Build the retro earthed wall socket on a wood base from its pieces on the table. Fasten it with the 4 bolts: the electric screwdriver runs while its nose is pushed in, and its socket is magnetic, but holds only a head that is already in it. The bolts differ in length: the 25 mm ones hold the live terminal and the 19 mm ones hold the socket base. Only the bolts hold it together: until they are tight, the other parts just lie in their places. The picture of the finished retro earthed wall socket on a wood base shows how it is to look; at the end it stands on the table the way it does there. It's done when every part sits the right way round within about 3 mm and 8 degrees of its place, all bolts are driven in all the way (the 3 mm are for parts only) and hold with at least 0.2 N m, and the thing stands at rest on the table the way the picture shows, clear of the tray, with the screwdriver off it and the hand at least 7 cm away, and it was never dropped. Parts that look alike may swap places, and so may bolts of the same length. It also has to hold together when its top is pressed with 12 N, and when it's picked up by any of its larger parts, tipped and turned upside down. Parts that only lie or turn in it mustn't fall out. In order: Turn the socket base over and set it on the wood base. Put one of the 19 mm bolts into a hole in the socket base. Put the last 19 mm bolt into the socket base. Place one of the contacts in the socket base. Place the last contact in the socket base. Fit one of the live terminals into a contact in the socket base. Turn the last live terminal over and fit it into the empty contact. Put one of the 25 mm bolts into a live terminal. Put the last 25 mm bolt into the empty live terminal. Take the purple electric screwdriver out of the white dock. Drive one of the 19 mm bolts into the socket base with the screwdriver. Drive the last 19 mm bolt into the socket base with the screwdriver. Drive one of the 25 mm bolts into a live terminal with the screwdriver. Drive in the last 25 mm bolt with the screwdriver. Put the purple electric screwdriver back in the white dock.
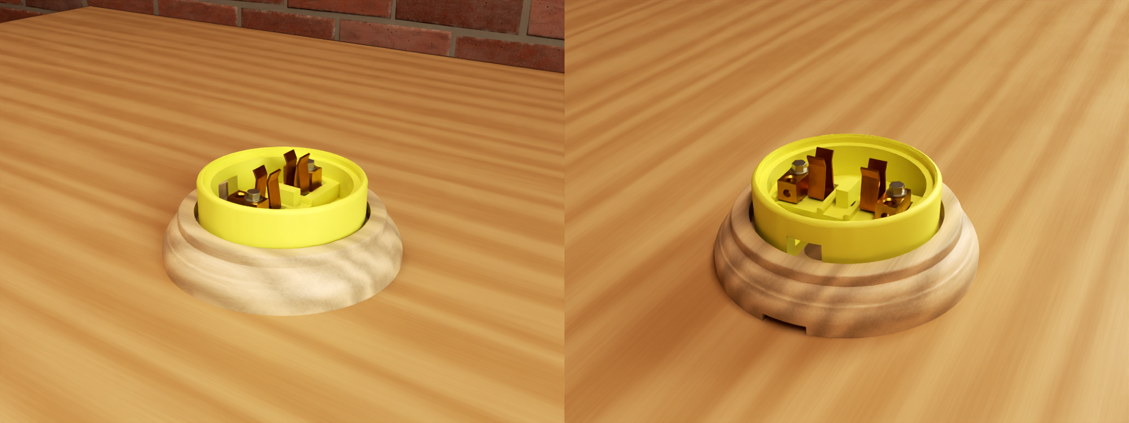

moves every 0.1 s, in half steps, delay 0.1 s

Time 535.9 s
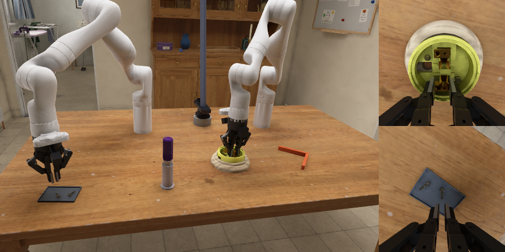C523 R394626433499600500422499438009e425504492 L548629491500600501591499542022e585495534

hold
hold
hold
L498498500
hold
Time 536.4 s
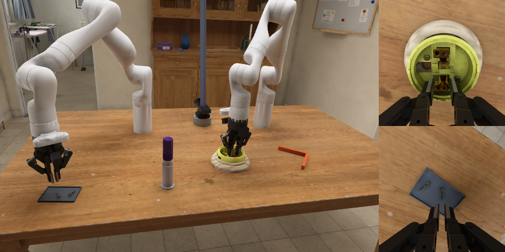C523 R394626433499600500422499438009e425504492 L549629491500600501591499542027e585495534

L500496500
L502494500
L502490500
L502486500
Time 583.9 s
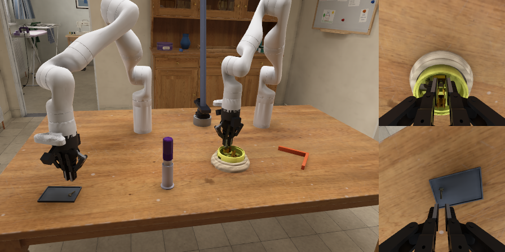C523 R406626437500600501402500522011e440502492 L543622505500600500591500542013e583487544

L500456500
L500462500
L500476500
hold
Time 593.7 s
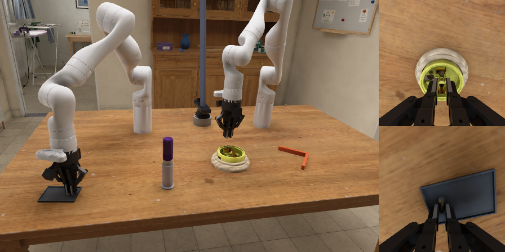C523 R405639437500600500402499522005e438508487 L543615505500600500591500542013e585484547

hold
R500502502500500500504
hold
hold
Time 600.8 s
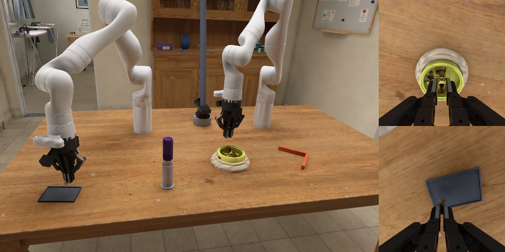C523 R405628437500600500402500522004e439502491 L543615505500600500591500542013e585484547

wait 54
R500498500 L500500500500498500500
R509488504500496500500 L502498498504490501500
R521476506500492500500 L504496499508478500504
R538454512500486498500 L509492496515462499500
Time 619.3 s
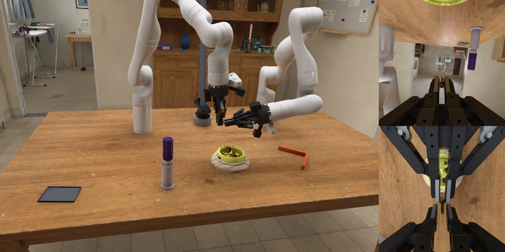C523 R530594491512599511512510401015e472479530 L538596491403525493510511401008e607502523

R495462493498502500500 L500502500498504498500
R492452488 L502504498494510491500
R478450479500506502508 L504508499488518479500
R452462464499516504500 L509512498480528467500
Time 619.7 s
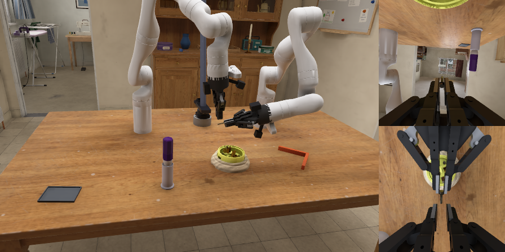C523 R527585488512599510510509401015e469477533 L539597491405531498504506400008e605501525

R434474450497524505516 L511516498473538460500
R424478440496528507500 L515518495470542455500
R421478437498528508508 L515518497469544453500
R417480434496530507500 L517520495467546451500
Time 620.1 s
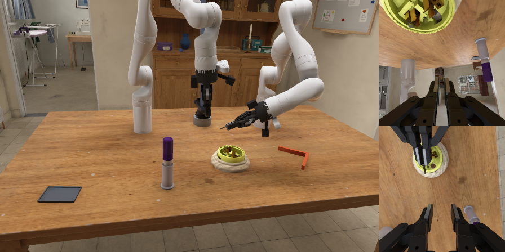C523 R512579476509599506491507401040e464476533 L541601490421559514474488404008e595495531

R419482437496530507507 L517518495467546451500
R421480435496528509500 L517518495467544449500e426480544
R417480434496528509508 L518518493467544451500
R420482439496528507500 L515518495467546451500
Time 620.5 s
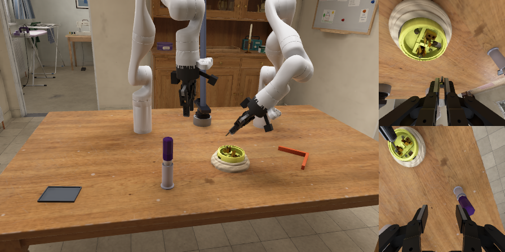C523 R495575463504600502469503405057e462476531 L545605489452586518440483422008e582490540

R429494445496526507503 L516516493467546451500
R444516456497520505500 L514514493467544451500
R463534470499514504500 L514520493471540453500
R482536486 L511536494475534462500
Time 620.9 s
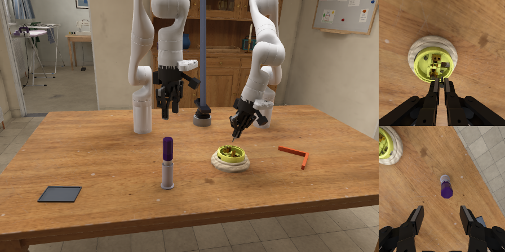C523 R483577453501600500455500411061e460478526 L548608488487599506415493448008e569488550

R498528498 L509548498483524474500
R500512500498500502500 L506550501
R502504500 L504538503497502495500
L502524500
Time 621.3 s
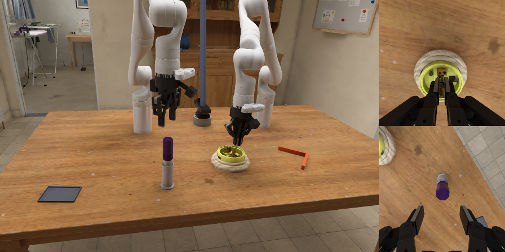C523 R483581453500600500454500411061e461479525 L549617487500600499409499458008e562491551

L498510500
hold
L500502500
hold
hold
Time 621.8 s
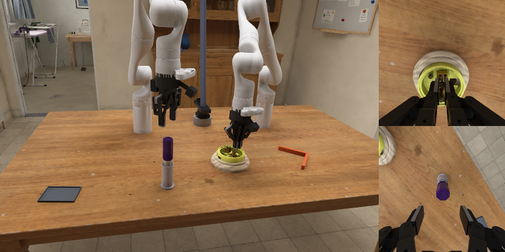C523 R483581453500600500454499411061e461478525 L549619487500600499409499458008e561492551

hold
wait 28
L500502502
L501506504
L501508504
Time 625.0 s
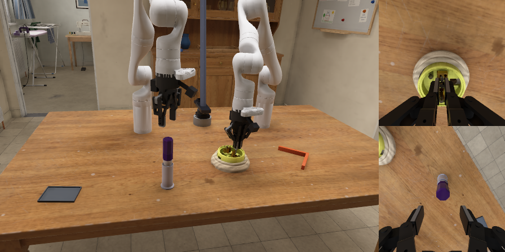C523 R483581453500600500454499411061e461478525 L549620488500600499409499458008e561492551

L503508505
L503508505
hold
L500504500
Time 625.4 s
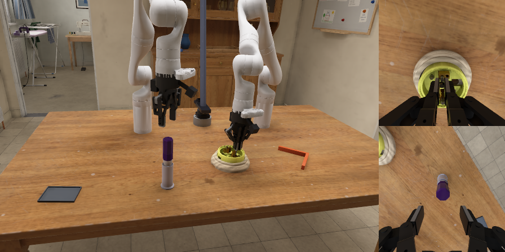C523 R483581453500600500454499411061e461478525 L550621489500600499409499458008e561492550

L500502500
hold
L500502500
hold
L500502500
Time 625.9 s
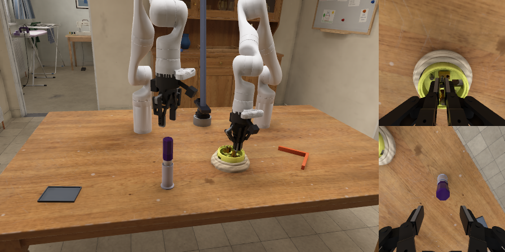C523 R483581453500600500454499411061e461478525 L550621489500600499409499458008e561492550

hold
L500502500
L500502500
L500502500
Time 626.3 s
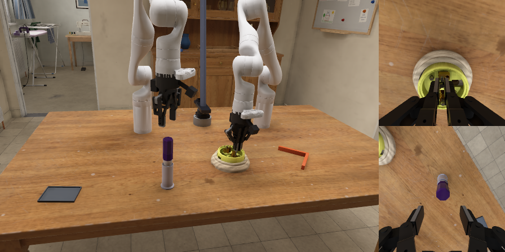C523 R483581453500600500454499411061e461478525 L550622489500600499409499458008e561492550

L500502500
L500504500
L500504500
hold
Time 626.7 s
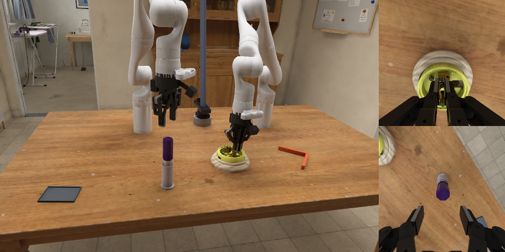C523 R483581453500600500454499411061e461478525 L550622489500600499409499458008e561492550

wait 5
L500502500
L498504498
L498506498
L498506498
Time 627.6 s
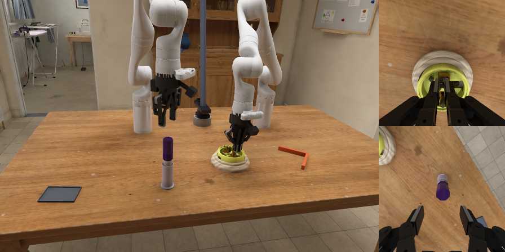C523 R483581453500600500454499411061e461478525 L550623488500600499409499458008e560493549

L500506498
L500504500
L500502500
L500502500
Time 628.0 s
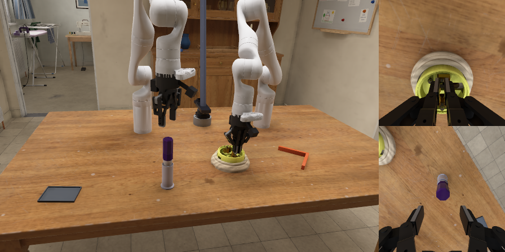C523 R483581453500600500454499411061e461478525 L550624488500600499409499457008e560493549

hold
hold
L500502500
hold
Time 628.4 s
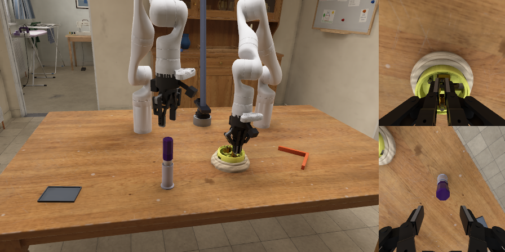C523 R483581453500600500454499411061e461478525 L550624488500600499409499457008e560494549

L500502500
L500502500
hold
hold
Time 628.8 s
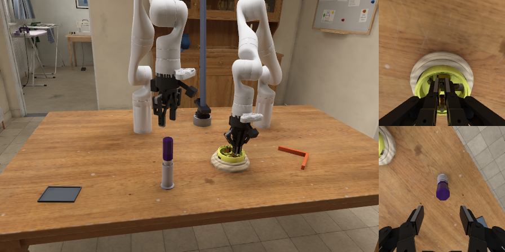C523 R483581453500600500454499411061e461478525 L550625488500600499409499458008e560494548

hold
L500502500
L500504498
L500506500
hold
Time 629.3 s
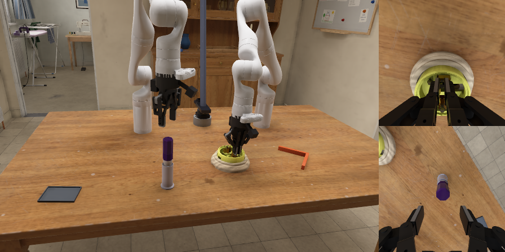C523 R483581453500600500454499411061e461478525 L550625488500600499409500458008e560494548

L500502500
hold
hold
hold
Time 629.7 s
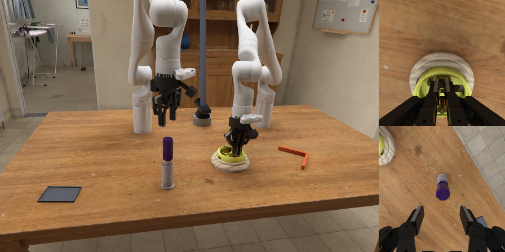C523 R483581453500600500454499411061e461478525 L550626488500600499409499457008e560494548

L500500500500500500515
L500500500500500500506
hold
hold
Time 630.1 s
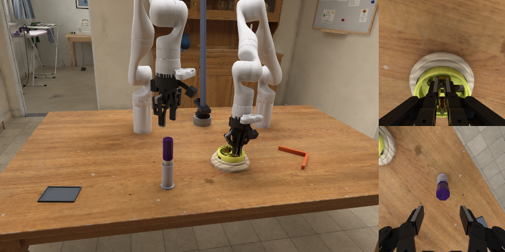C523 R483581453500600500454499411061e461478525 L550626488500600499409499457013e560494548

hold
L500490500
L500478500
L498462500
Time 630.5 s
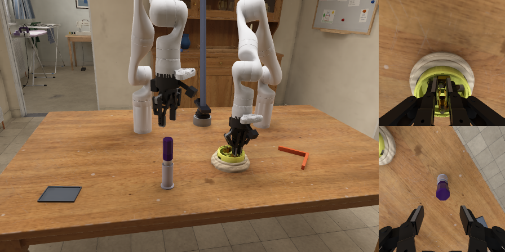C523 R483581453500600500454499411061e461478525 L550625488500600499409499457014e560493549

L498452502
L500456500
L502468498
L502484500
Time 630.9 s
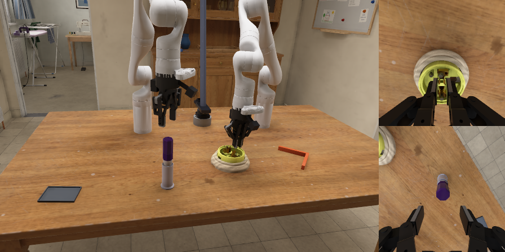C523 R483581453500600500454499411061e461478525 L550615488500600499409499457014e563490552

hold
hold
hold
hold
hold
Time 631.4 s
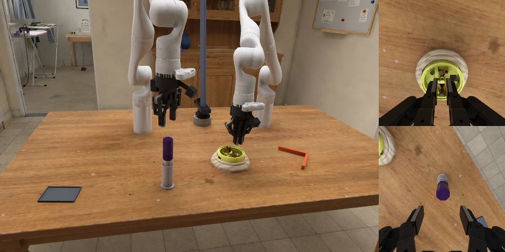C523 R483581453500600500454499411061e461478525 L550614488500600499409499458014e563489553

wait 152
R500502500500500500503
R500514498500500500503
R501530496500500500496e512506490
R503552496
R505562497
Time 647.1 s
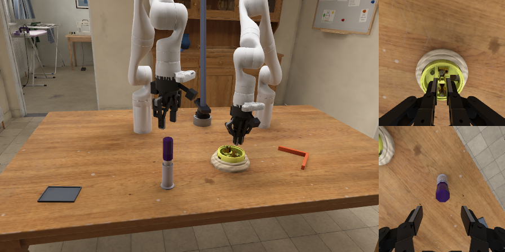C523 R483585453500600500454500411064e463480523 L550614488500600499409499458014e563489553

R504564499500500502500
R502556498
R502548500500500500500
R500538500
